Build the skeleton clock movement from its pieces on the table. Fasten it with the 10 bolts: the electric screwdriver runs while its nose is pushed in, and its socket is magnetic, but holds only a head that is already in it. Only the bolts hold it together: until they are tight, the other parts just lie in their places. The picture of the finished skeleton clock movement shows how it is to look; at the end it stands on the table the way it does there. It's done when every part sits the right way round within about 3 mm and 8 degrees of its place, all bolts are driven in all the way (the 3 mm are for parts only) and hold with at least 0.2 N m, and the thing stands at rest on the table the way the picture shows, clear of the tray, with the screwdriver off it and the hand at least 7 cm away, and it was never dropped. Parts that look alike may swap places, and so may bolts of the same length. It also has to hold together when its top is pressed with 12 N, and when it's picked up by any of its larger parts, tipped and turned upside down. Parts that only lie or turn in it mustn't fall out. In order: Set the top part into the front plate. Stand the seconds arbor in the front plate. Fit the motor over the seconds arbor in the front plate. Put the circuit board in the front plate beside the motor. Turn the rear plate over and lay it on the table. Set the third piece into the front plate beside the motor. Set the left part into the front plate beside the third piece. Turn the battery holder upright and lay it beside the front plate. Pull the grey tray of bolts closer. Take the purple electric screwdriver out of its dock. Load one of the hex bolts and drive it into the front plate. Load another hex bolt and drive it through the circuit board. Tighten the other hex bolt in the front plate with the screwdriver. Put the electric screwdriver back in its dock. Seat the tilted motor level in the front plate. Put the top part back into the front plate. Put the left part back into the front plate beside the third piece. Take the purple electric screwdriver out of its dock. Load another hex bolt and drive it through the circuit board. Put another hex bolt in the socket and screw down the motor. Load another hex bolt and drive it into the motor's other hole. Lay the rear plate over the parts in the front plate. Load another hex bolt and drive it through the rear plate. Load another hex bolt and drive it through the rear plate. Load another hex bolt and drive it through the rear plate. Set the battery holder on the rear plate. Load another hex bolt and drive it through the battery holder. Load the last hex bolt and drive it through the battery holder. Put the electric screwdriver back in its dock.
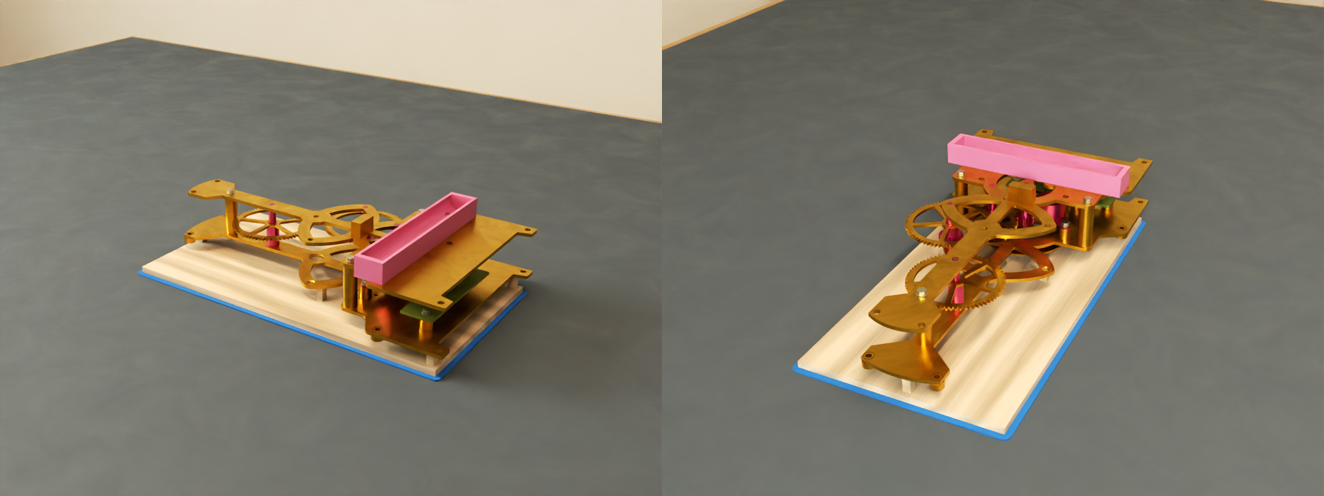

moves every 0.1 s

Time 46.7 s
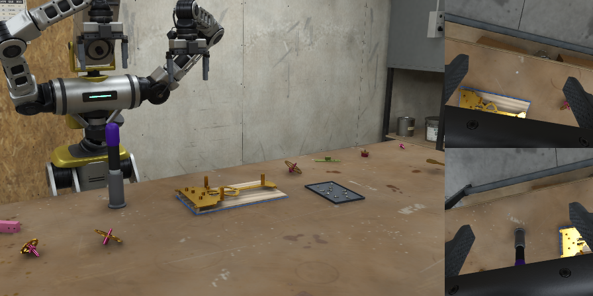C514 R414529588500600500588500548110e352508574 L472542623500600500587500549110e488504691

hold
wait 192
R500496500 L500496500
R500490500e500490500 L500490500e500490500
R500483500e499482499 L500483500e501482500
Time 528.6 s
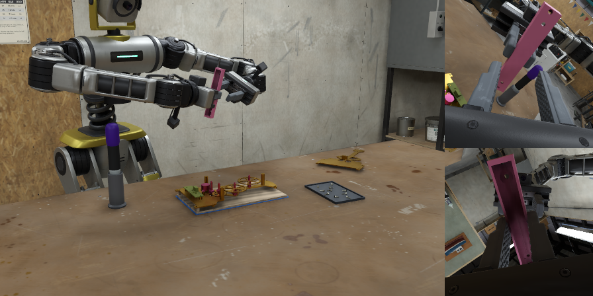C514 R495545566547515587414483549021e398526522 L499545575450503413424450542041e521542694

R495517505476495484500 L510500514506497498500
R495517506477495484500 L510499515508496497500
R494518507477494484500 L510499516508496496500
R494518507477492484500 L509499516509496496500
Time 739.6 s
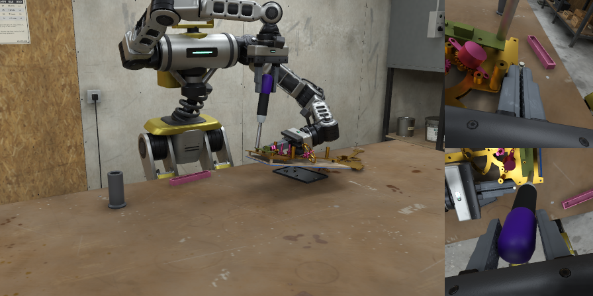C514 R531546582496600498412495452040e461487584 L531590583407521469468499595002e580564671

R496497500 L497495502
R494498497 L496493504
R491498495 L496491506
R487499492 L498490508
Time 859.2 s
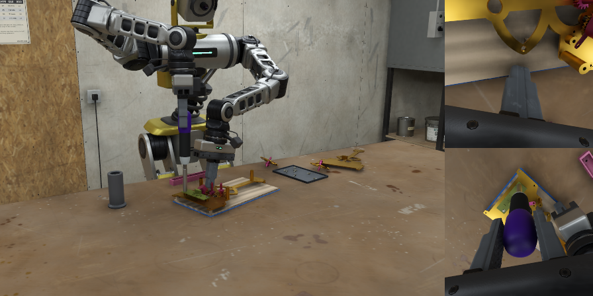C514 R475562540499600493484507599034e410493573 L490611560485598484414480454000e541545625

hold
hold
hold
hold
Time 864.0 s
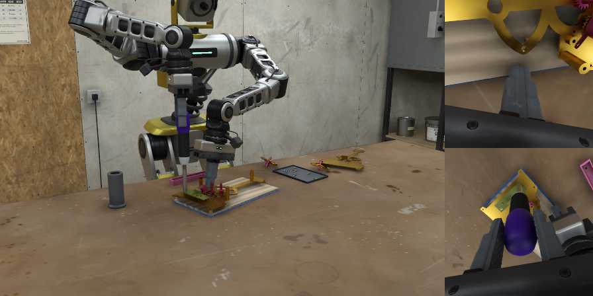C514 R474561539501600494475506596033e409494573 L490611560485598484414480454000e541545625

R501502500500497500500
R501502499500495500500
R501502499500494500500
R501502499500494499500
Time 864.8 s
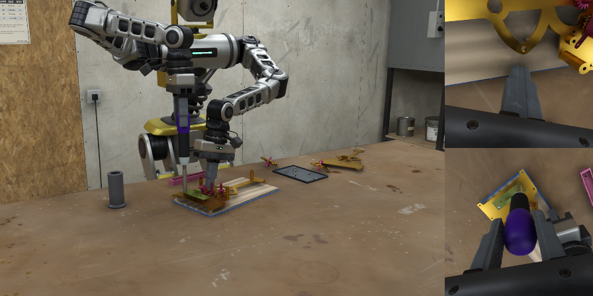C514 R474561539501600494464506593034e409495573 L490611560485598484414480454000e541545625

hold
R501502500
hold
hold
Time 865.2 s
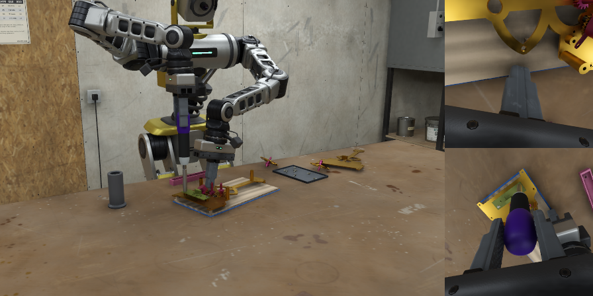C514 R474561539501600493463507593034e409495573 L490611560485598484414480454000e541545625

hold
hold
hold
hold
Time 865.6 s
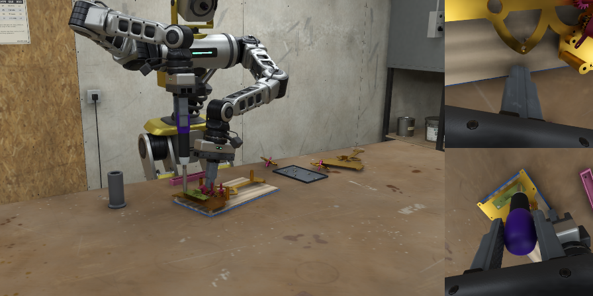C514 R474561539501600493463507592034e409495573 L490611560485598484414480454000e541545625

hold
hold
hold
hold
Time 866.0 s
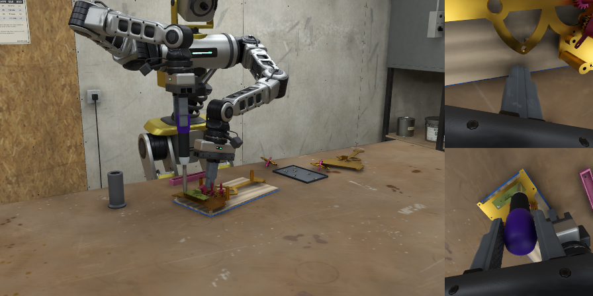C514 R474561539501600494463506593034e409495573 L490611560485598484414480454000e541545625

R501502499500498499500
R501502499501495500500
R501502499501494500500
R501503499500493500500
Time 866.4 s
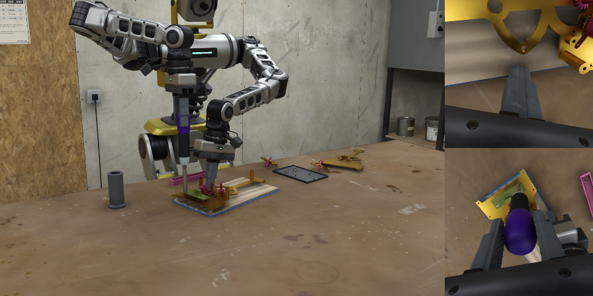C514 R474561539501600494459506591033e409495573 L490611560485598484414480454000e541545625

R500502499501493499500
R500503499500495499500
R501503500500496500500
hold
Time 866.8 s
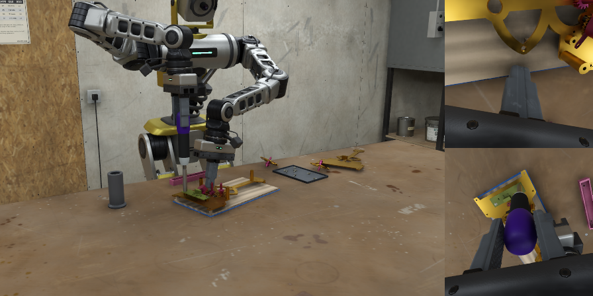C514 R474561539501600494450506587034e409495573 L490611560485598484414480454000e541545625

R501502500500498500500
hold
R501502499
hold
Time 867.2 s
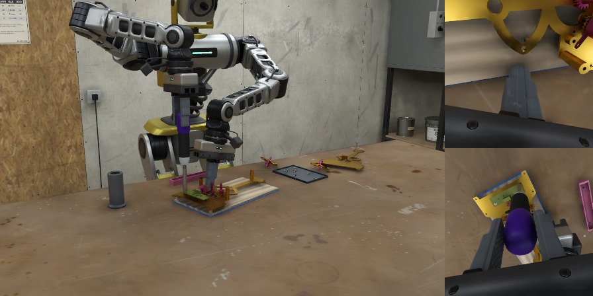C514 R474561539500600493449506586034e409495572 L490611560485598484414480454000e541545625

R501503500
R501502500
hold
hold
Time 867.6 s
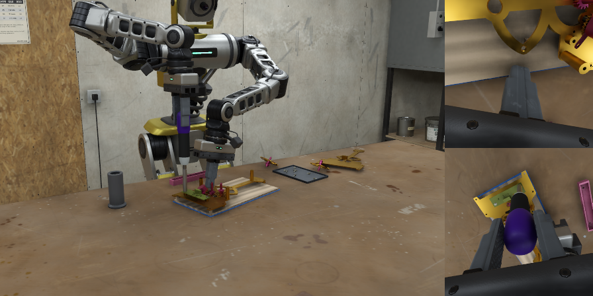C514 R474561539500600493449506586034e409495572 L490611560485598484414480454000e541545625

hold
hold
hold
hold
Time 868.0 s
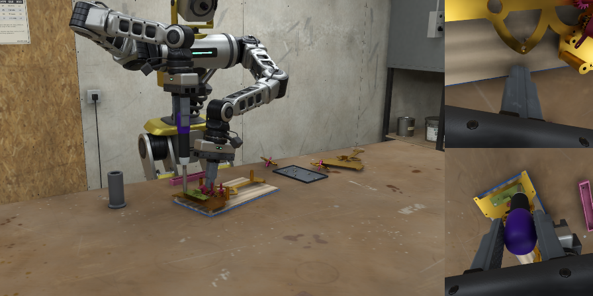C514 R474561539500600493449506586033e409495572 L490611560485598484414480454000e541545625

hold
hold
hold
hold
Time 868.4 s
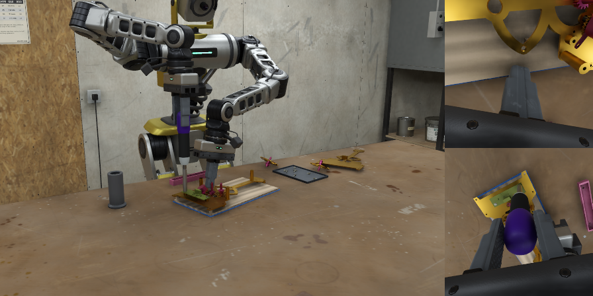C514 R474561539500600493449506586034e409495572 L490611560485598484414480454000e541545625

hold
hold
hold
hold
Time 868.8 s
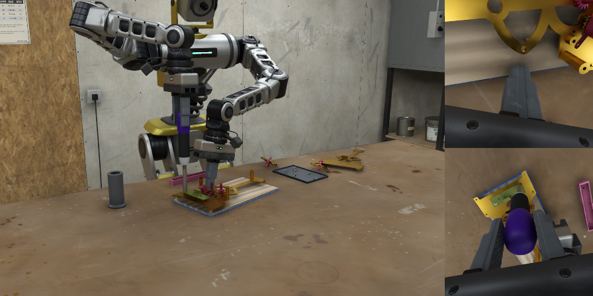C514 R474561539500600493449506586034e409495572 L490611560485598484414480454000e541545625

hold
hold
hold
hold
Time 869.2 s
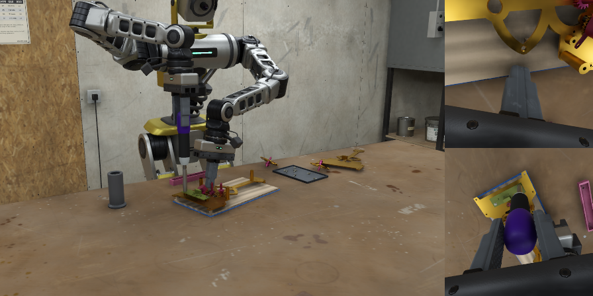C514 R474561539500600493449506586034e409495572 L490611560485598484414480454000e541545625

hold
hold
hold
hold
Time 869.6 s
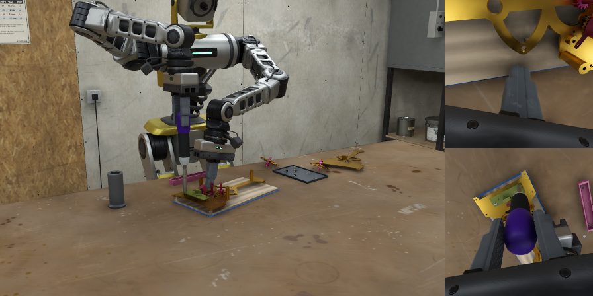C514 R474561538500600494449505586034e409495572 L490611560485598484414480454000e541545625

hold
hold
hold
hold
